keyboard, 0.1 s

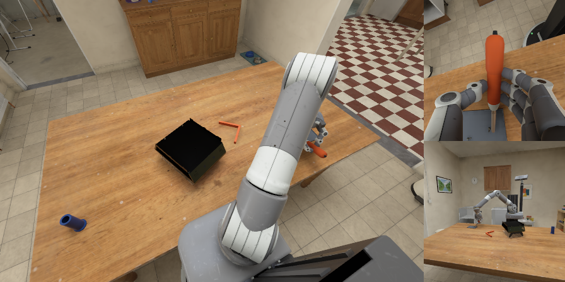R 491 690 517, 29 84 -46, -96 24 -16, 22, tips 0 -24 175, 30 21 178, 0 21 178, -30 22 178. Base. Camera 776, 0 79 62, 100 0 0

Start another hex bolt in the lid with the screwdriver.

> d2 w1 x15
